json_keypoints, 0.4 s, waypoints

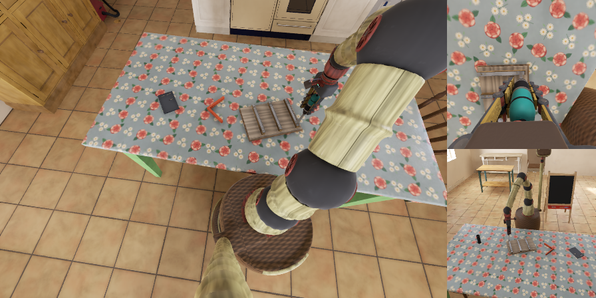R 398 -384 937, -1 0 -100, -100 9 1, 34. Base. Camera 32 168 1623, 38 -13 -91, -31 -95 0
{"arm": {"points": [399.6, -383.6, 1056.6, 425.2, -385.9, 936.4, 371.6, -381.1, 936.9]}, "base": [0.0, 0.0, 0.000]}

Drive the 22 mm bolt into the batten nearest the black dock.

{"arm": {"points": [399.4, -383.4, 1057.7, 408.6, -384.5, 937.7, 388.7, -382.8, 937.8]}, "base": [-0.1, -0.1, 0.000]}
